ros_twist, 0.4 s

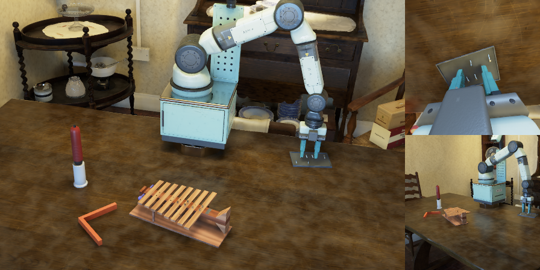R 8 434 36, 5 1 -100, 7 -100 -1, 42. Camera 1684 339 1072, -84 -16 -51, -21 98 4

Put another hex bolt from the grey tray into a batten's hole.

twist: {linear: {x: 0.000, y: 0.002, z: -0.001}, angular: {x: -0.01, y: 0.00, z: -0.01}}
gripper: {position: 0.042}
